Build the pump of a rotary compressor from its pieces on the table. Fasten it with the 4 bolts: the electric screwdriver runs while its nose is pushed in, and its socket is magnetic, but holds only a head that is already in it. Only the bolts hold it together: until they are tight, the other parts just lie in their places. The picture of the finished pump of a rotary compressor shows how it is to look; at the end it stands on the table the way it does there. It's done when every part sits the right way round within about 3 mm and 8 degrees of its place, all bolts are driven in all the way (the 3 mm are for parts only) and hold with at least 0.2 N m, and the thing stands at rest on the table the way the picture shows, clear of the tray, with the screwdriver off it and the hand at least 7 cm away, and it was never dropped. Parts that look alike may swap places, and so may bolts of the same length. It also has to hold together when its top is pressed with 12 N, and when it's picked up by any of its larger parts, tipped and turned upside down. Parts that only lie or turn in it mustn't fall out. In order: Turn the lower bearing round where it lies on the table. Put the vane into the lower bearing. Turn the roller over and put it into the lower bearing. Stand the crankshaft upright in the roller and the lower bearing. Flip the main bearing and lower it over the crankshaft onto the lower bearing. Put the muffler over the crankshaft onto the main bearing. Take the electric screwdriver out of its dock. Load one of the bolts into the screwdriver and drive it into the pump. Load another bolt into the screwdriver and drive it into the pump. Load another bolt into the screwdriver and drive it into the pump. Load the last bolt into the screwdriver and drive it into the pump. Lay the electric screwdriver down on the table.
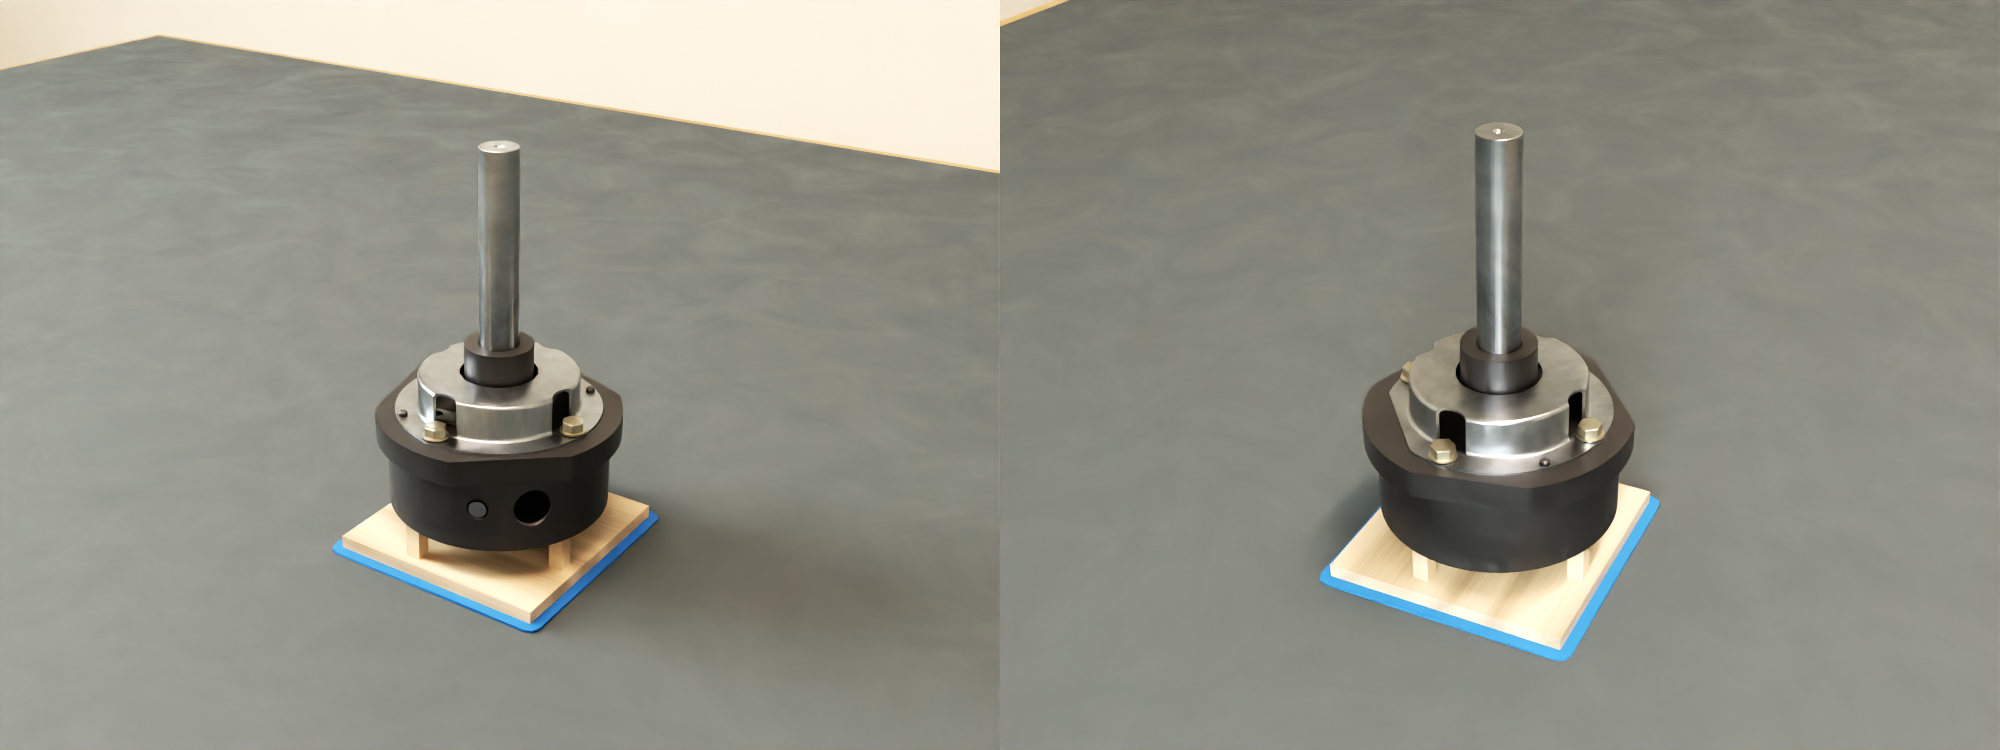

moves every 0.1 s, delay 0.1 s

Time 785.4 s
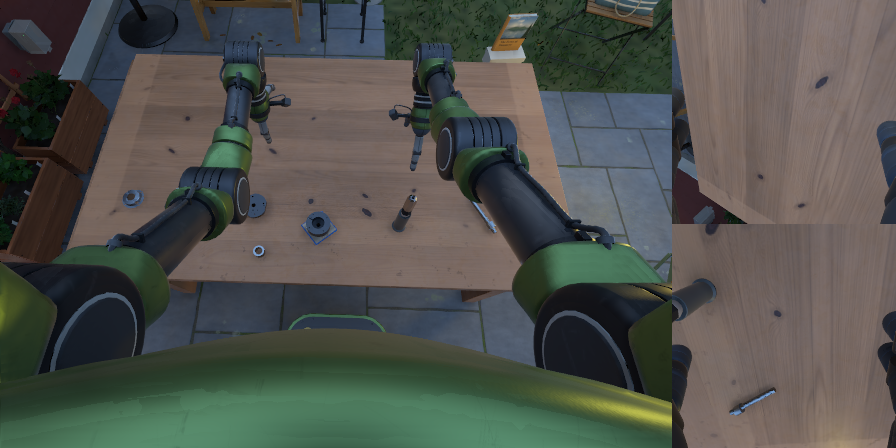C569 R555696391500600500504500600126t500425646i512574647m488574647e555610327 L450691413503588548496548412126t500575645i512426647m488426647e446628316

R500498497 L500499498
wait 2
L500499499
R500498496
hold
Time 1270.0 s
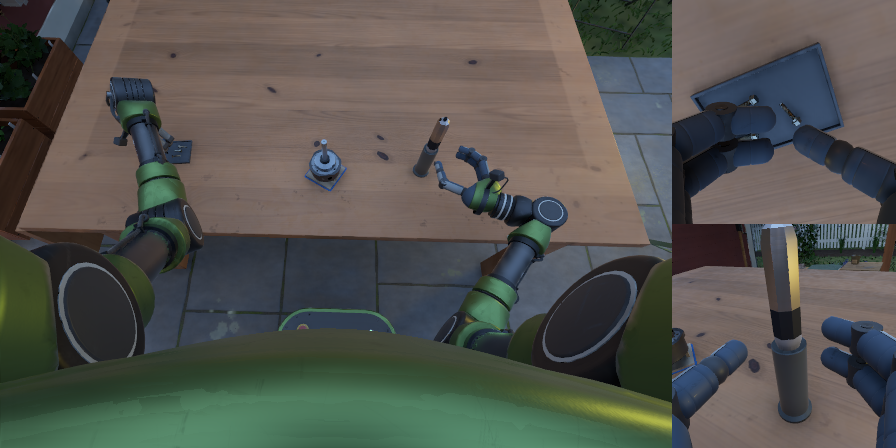C569 R576668356453511588588500547051t500466645i512534647m488533647e563653250 L379693387500600500409500541011t500514630i512487630m488487630e429636300

R497501508 L500510499500498500500
R493502516 L500516499500497499500
R490503522499500499500 L500521499500497499500
R488503525 L500522499
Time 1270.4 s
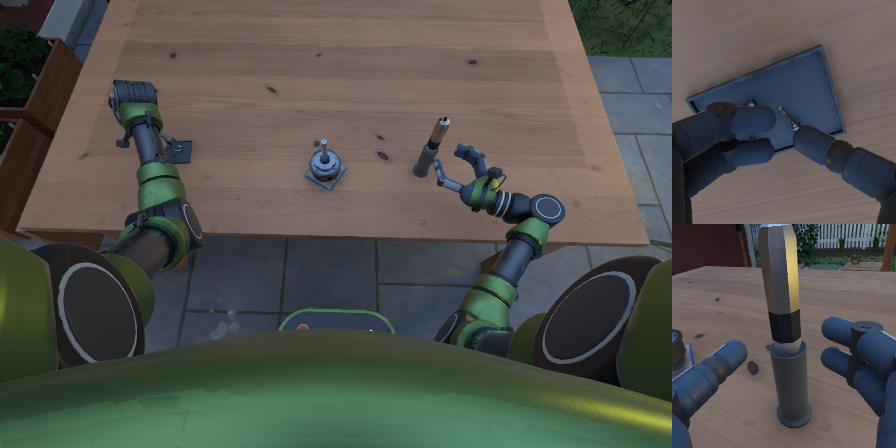C569 R574669360453511588588500547051t500466645i512534647m488533647e565653252 L379697387501600500408501539011t500514630i512487630m488487630e429636300

R488503524 L500518499
R489501521 L500512499
R491501516 L500507499
R494500510
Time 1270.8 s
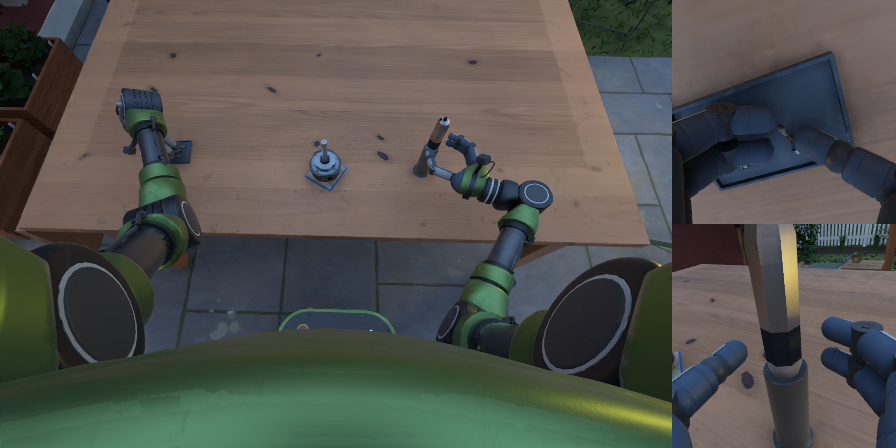C569 R570670368453512587588500547051t500466645i512534647m488533647e567652256 L379703387501600500407501538011t500514630i512487630m488487630e429635301

R497500506
hold
hold
hold
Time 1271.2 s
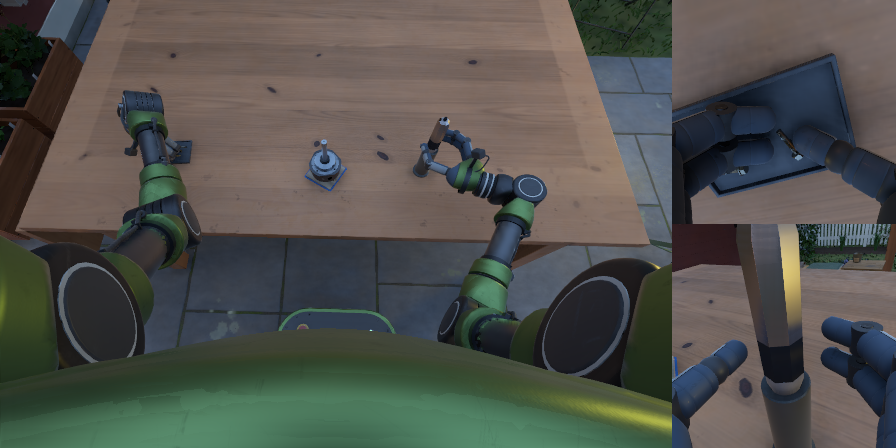C569 R569670371453512587588500547051t500466645i512534647m488533647e567652257 L379704387501600500407501538011t500514630i512487630m488487630e429635301

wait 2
Rt500501500i500498500m500498500
Rt500502500
Rt500510498i500492498m500492498
Rt500521494i500484496m500484496
Rt500528490i500478494m500478494
Rt500495502i500503501m500503501
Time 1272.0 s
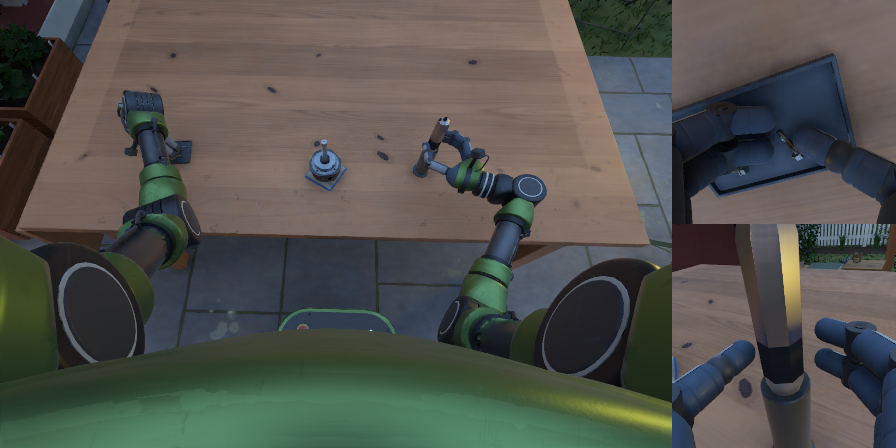C569 R569670371453512587588500547027t500478642i512523644m488522644e567652257 L379704387501600500407501538011t500514630i512487630m488487630e429635301

Rt500488504i500508503m500510503
Rt500486505i500509503m500511503
Rt500493502i500505501m500505501
Rt500499500i500501500m500501500
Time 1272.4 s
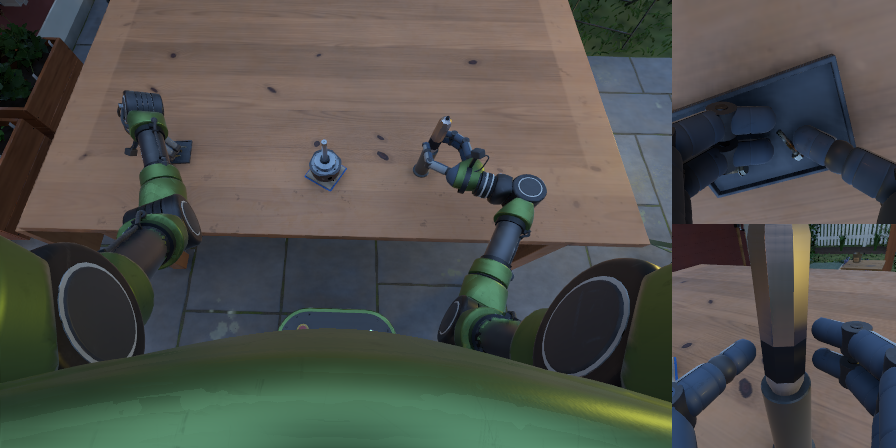C569 R569670371453512588588500547044t500468646i512529647m488530647e567652257 L379704387501600500407501538011t500514630i512487630m488487630e429635301

Rt500504499i500497500m500498500
Rt500506498i500496499m500496499
Rt500515495i500489497m500489497
Rt500524491i500481494m500481494
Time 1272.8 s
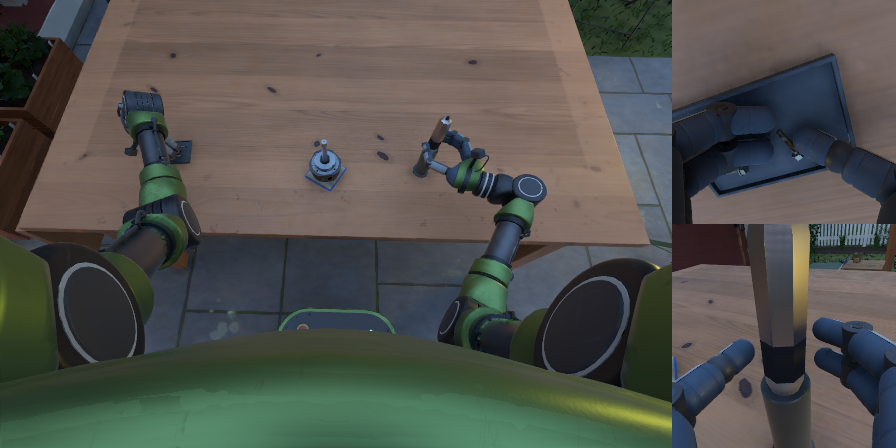C569 R569670371453512587588500547034t500474644i512525646m488526646e567652257 L379704387501600500407501538011t500514630i512487630m488487630e429635301

Rt500523492i500482495m500482495
Rt500513496i500489497m500491498
Rt500510498i500491498m500493499
Rt500512496i500488497m500491498
Rt500514495i500487496m500490497
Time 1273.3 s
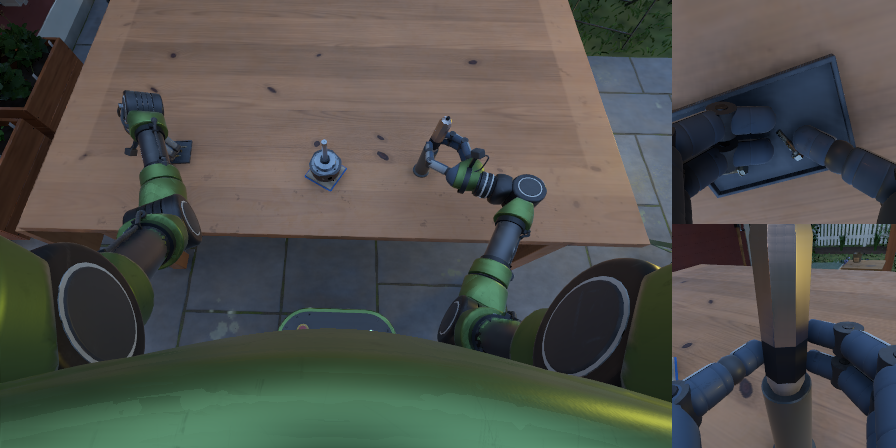C569 R569670371453512587588500547024t500480643i512521645m488520645e567652257 L379704387501600500407501538011t500514630i512487630m488487630e429635301

Rt500521491i500482494m500485495
Rt500522491m500484495
Rt500524490i500480493m500483494
Rt500524489i500479492m500482493
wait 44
Rt500524490
hold
hold
L501500499
L501501499
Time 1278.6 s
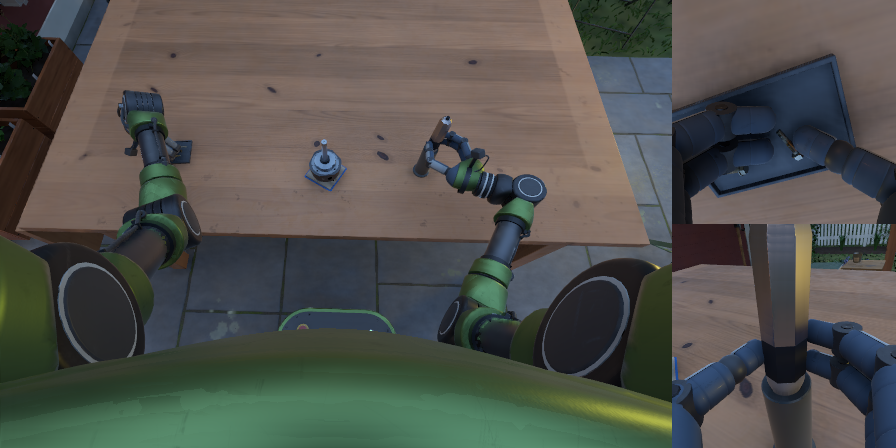C569 R569670371453512587588500547023t500480643i512520645m488519645e567652257 L379704387501600500407501538011t500514630i512487630m488487630e429635301

L501502499
L500503499t500499500
Lt500497498i500502499m500502499
Lt500495497i500504498m500504498
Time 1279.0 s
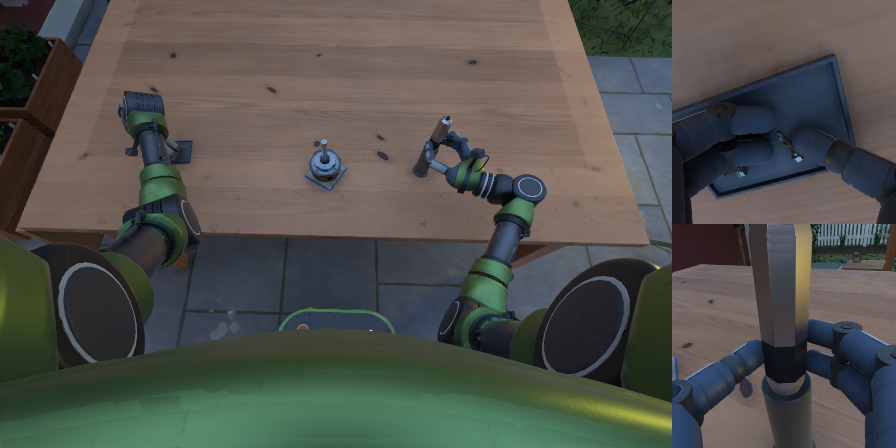C569 R569670371453512587588500547023t500480643i512520645m488519645e567652257 L378705388501600500407501538009t500513629i512487630m488487630e428635301

Lt500494497i500505498m500505498
Lt500497499i500503499m500503499
Lt500497499i500503499m500503499
L501500499t500497500i500503500
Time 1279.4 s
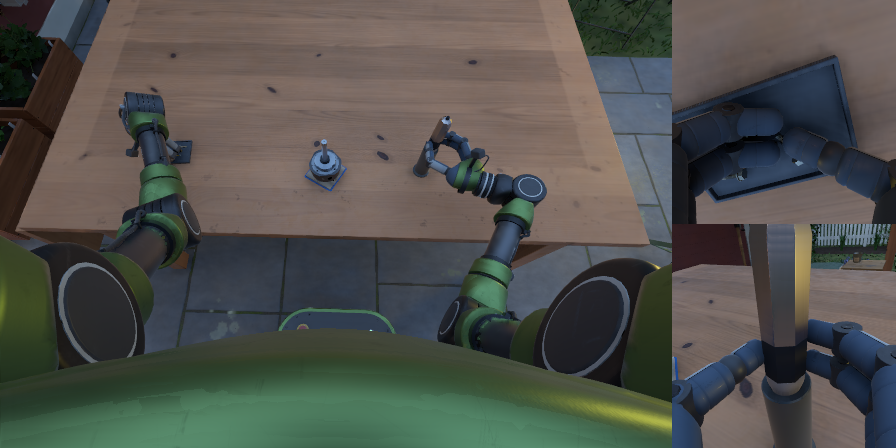C569 R569670371453512587588500547023t500480643i512520645m488519645e567652257 L379705387501600500407501538000t500508626i512491629m488491629e429635301

L500501499m500502500
Lt500500501i500501501
L500501499t500498500i500502500m500503500
Li500502500
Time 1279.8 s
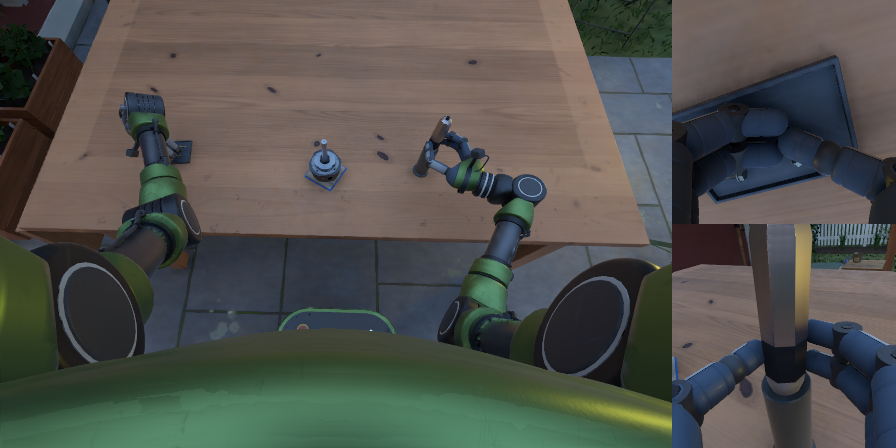C569 R569670371453512587588500547023t500480643i512520645m488519645e567652257 L379705387501600500407501538000t500506626i512493628m488493628e428635302

hold
hold
L500502499t500501502i500500501m500500501
hold
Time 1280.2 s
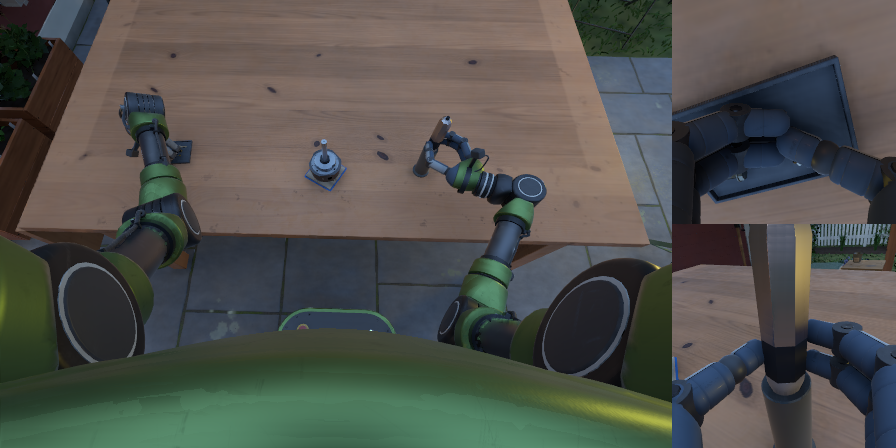C569 R569670371453512587588500547023t500480643i512520645m488519645e567652257 L379705387501600500407501538000t500505626i512494628m488494628e428635302

hold
Lm500501501
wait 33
Lm500501500
hold
hold
hold
hold
hold
hold
hold
hold
hold
hold
hold
hold
hold
hold
hold
hold
hold
hold
hold
R500498499 L500501499
R500495499 L501498499500499501500
R500489499 L505494499502499502500
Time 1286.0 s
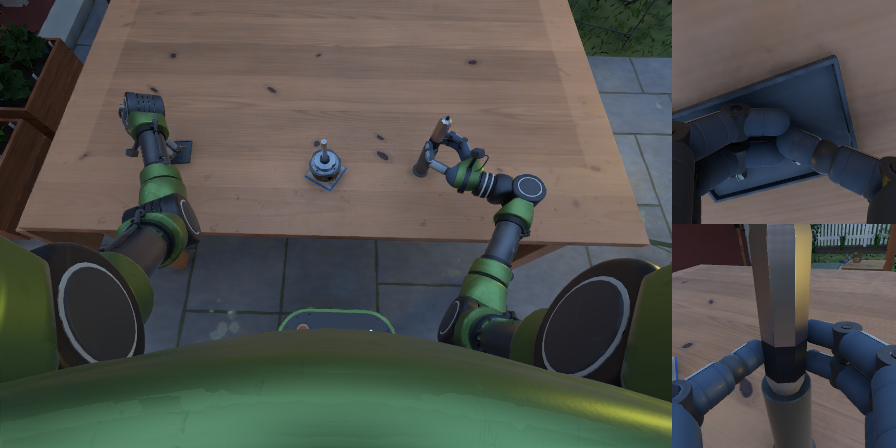C569 R569670371453512587588500547023t500481643i512520645m488519645e567652257 L378705388501600500407501538000t500505627i512494629m488494629e428635302

R501481499 L511489500505500503500t500500501
R501470499 L521483500509500505500t500499500i500501500
R501461499 L531480499512500508500
R500452499 L544477498517500511500i500502500m500502500
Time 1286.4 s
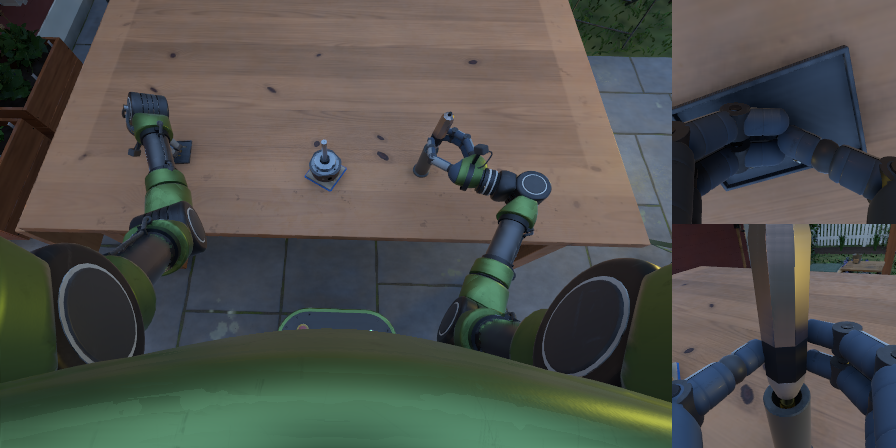C569 R561663370453512588588500547022t500481643i512520645m488519645e559652255 L375701387497600507407494537000t500505627i512494629m488494630e426640294

R500447499 L553476496520500512500t500498499m500503499
R499444499m500481493 L561476494523500512500i500503499
R498444499 L564477492524501512500t500498500
R492448499 L565477491524501512500t500499500i500501499
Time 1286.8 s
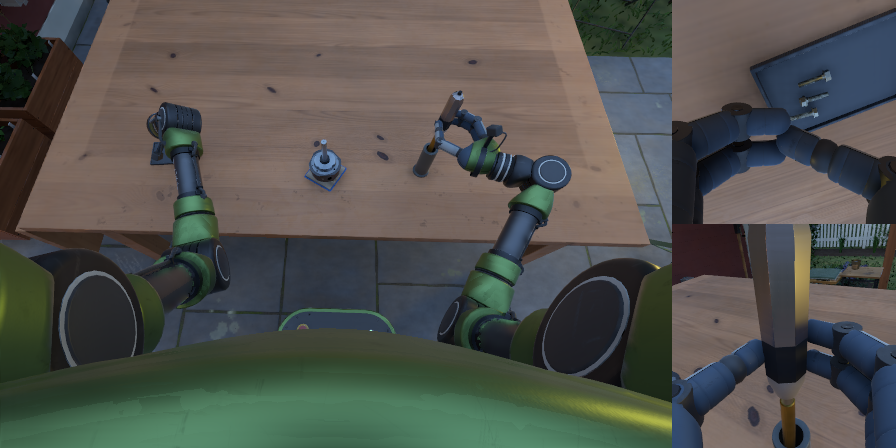C569 R569646371453512588588500547022t500481643i512520645m488520645e567652257 L400694387483594529409474533000t500504627i512495629m488495630e445649277

R485454500501498500500 L565478490523502512500i500501500m500502499
R473461501501497500500 L565478490523503511500
R463469503501496499500 L565478490523504511500
R451477504501495499500 L564478490523504510500
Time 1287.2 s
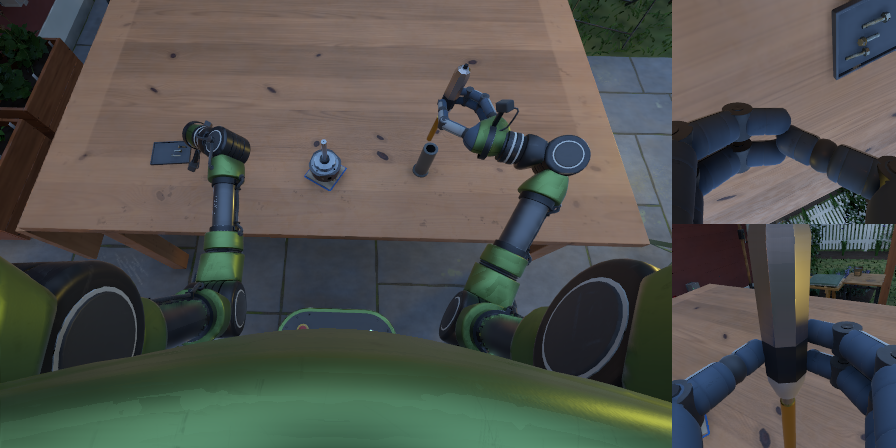C569 R565633371452512587587500549022t500481643i512521645m488520645e567652259 L419687385473582550414456526000t500504628i512495630m488495630e450652265

R443483504501494499500 L563478489524504510500
R438487504502494499500 L563478489525505511500
R435489503501494500500 L562477489526505511500
R434491503501494500500 L560477489526506512500
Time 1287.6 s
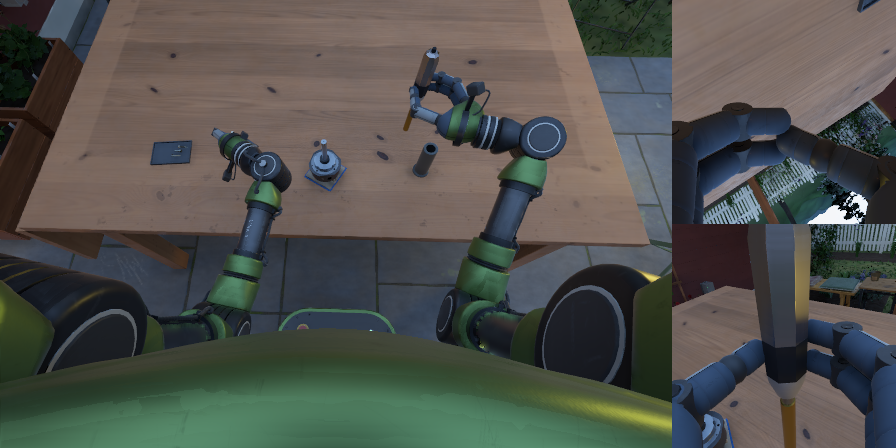C569 R544626373446512583584498554022t500481643i512520645m488520645e564652261 L442678381466559573423438514000t500504628i512495630m488495630e451653254

R434492502501494499500 L557477489526506511500
R434493502501494499500 L551479490525507510500
R433494501501495499500 L543482492522507509500
R433493501501495499500 L531487494517505507500
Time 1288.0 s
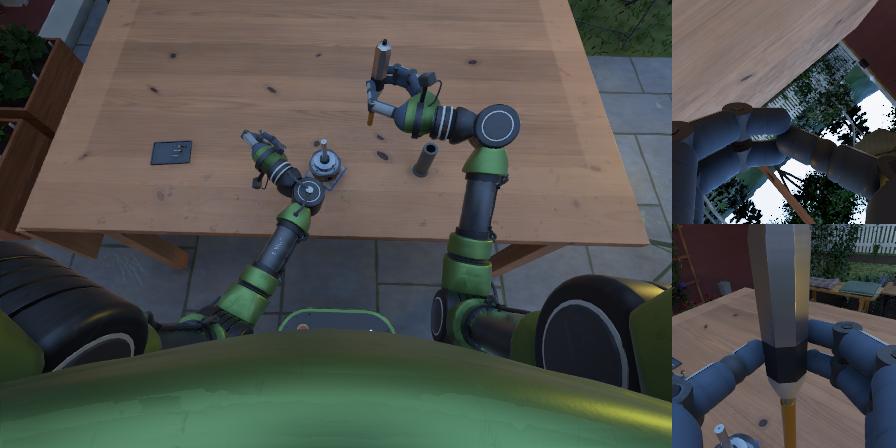C569 R522623375441512580580497560022t500481643i512520645m488520645e561651263 L461670378465531589432427498000t500504628i512495630m488495630e452653254

R433493501501495499500 L520491496512504505500
R433493502501495499500 L511494497
R433493502501495499500
R434493501501495499500
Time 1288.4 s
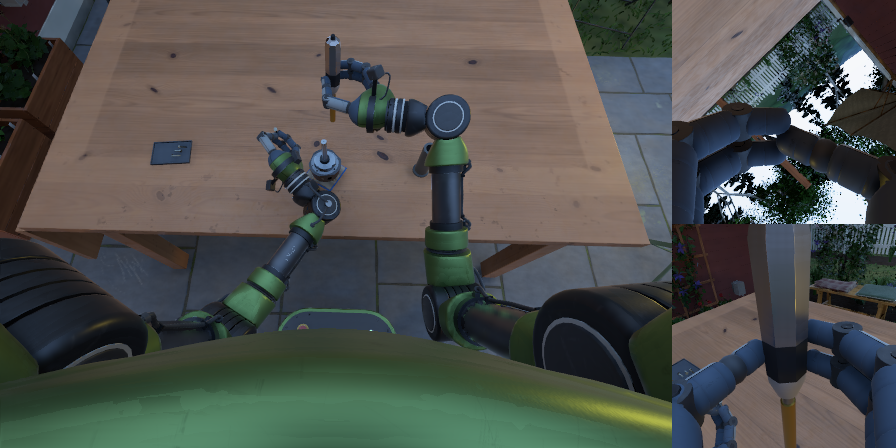C569 R499621376437512577577496564022t500481643i512520645m488520645e557650268 L468667377468517593436424491000t500504628i512495630m488495630e453653255

R438494500501495499500 L500499499501500500500
R446495499501496500500
R456495499501497500500
R468496499
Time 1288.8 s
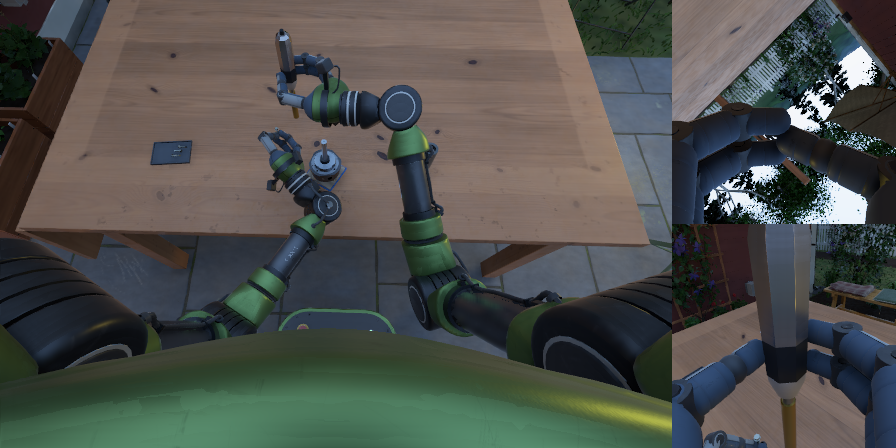C569 R479619376433512574574495567022t500481643i512520645m488520645e552649273 L468667376468516593436424491000t500504628i512495630m488495630e453653255

R479496498500498500500
R489498498
hold
Rt500523490
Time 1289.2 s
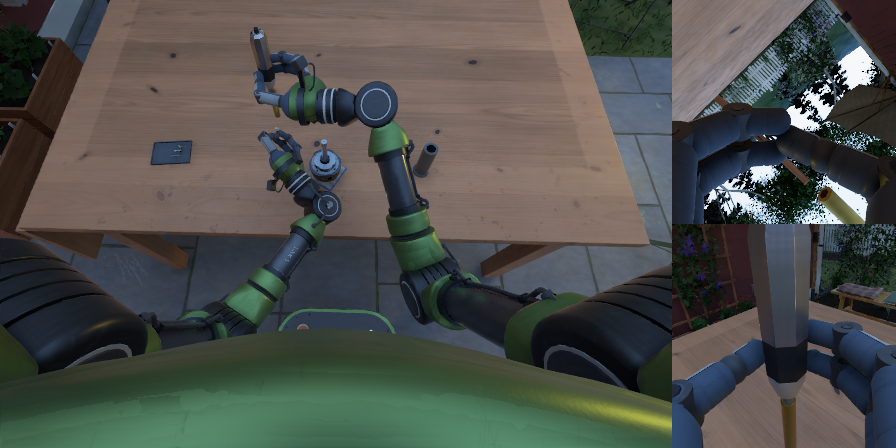C569 R472619376432512572572495569022t500481643i512520645m488520645e550648275 L468667376468516593436424490000t500504628i512495630m488495630e453653255

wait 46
Rm500480492
hold
hold
hold
hold
hold
hold
hold
hold
hold
hold
hold
hold
hold
hold
hold
hold
hold
hold
hold
hold
hold
hold
hold
hold
hold
hold
hold
hold
hold
hold
hold
hold
hold
hold
hold
hold
hold
L501499499499500499500
L502499499498499497500
L503497499496497494500
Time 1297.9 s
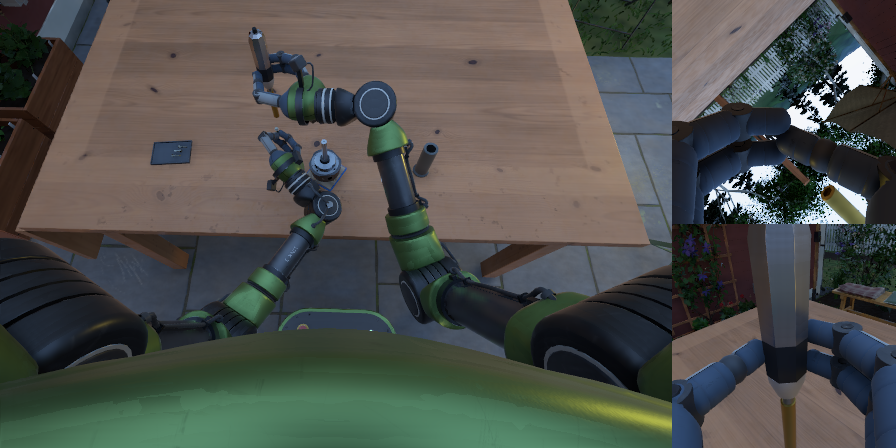C569 R472619376432512572572495569022t500481643i512520645m488520645e550648275 L468667376468517593435425491000t500504628i512495630m488495630e453653255

L505494499494495490500
L506492500492494487500
L507491500490494485500i500502499
L508491499490494485500
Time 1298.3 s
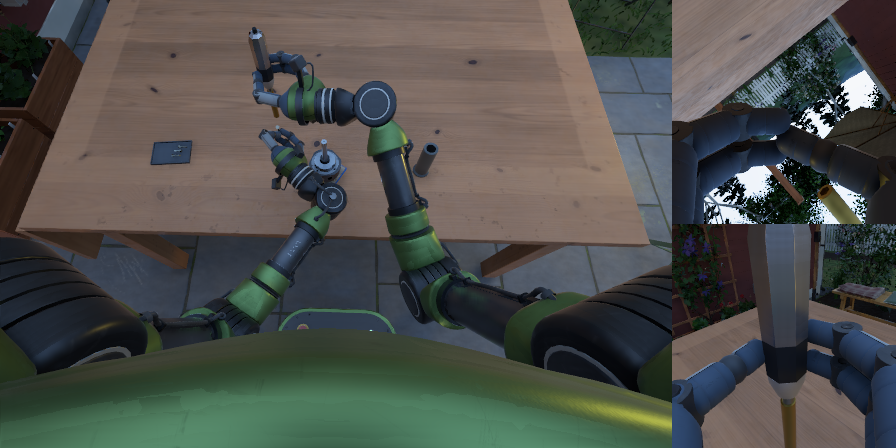C569 R472619376432512572572495569022t500481643i512520645m488520645e550648275 L470665377465529589426433493000t500504628i512495630m488495630e455653257

L508491499490494486500
L507492499492495488500
L506494499494497491500
L504496499496498494500
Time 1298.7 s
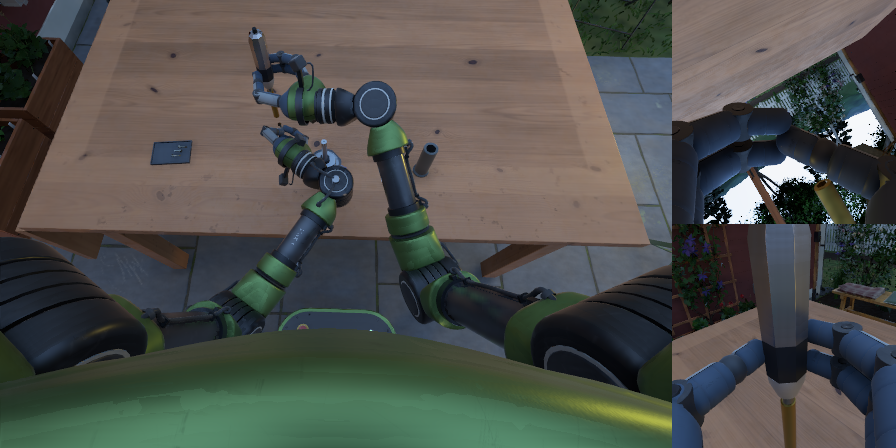C569 R472619376432512572572495569022t500481643i512520645m488520645e550648275 L472663376466543583417444495000t500504628i512495630m488495630e457652260

hold
hold
hold
hold
hold
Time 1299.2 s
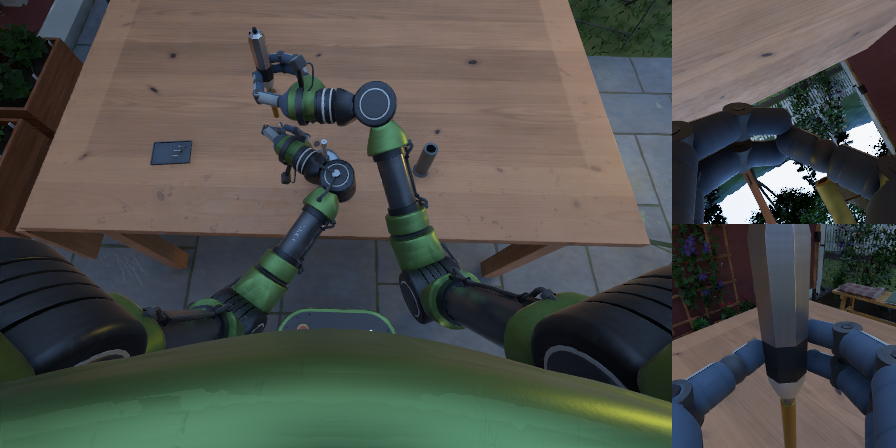C569 R472619376432512572572495569022t500481643i512520645m488520645e550648275 L473663376466546582416446495000t500504628i512495630m488495630e457652261

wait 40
Rt500522491
hold
hold
Rt500523490
hold
hold
hold
hold
hold
hold
hold
hold
hold
hold
L499497499500501500500
L498493500501503501500
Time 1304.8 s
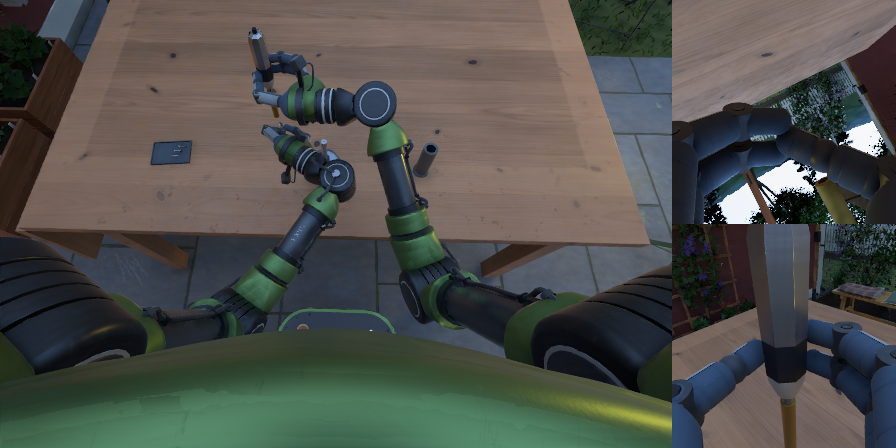C569 R472619376432512572572495569022t500481643i512520645m488519645e550648275 L473663376466546582416446495000t500504628i512495630m488495630e457652261

L496491501
L496491501
L497492502
L498493501
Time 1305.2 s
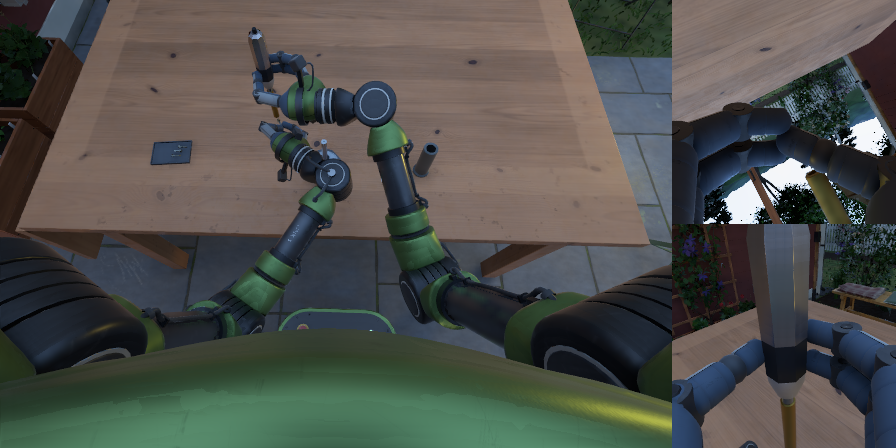C569 R472619376432512572572495569022t500481643i512520645m488519645e550648275 L471660377468545583416446497000t500504628i512495630m488495630e457652260

L499493500
L500494499
hold
L501496499
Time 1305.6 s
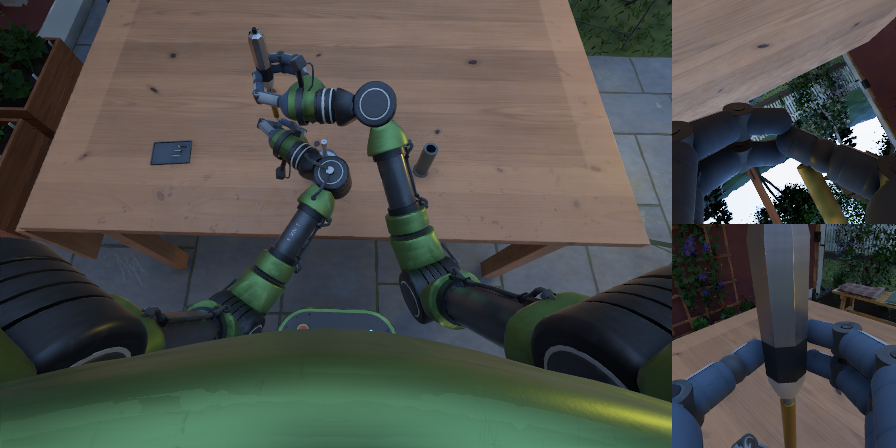C569 R472619376432512572572495569022t500481643i512520645m488519645e550648275 L471659377468545583416446497000t500504628i512495630m488495630e457652260

hold
L501497498
L501498498
L502498498
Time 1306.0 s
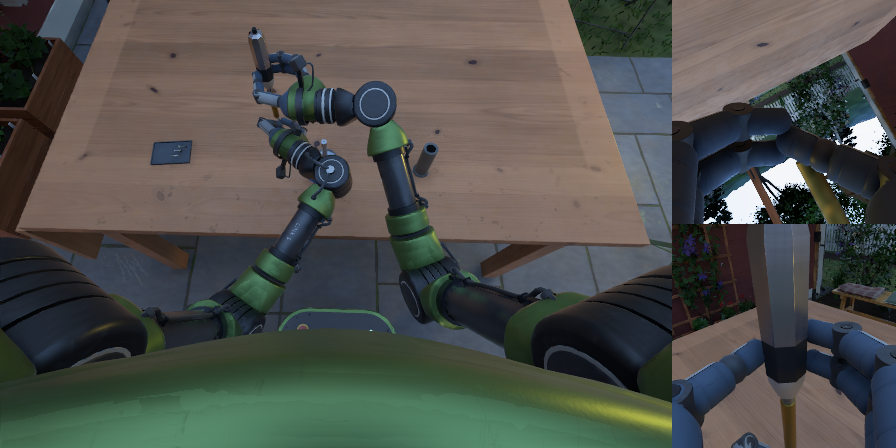C569 R472619376432512572572495569022t500481643i512520645m488519645e550648275 L471658377468545583416446497000t500504628i512495630m488495630e457652260

L502499498501501501500
L502499498501501502500
L500500499503500505500
L499499499504500508500t500498499m500502499
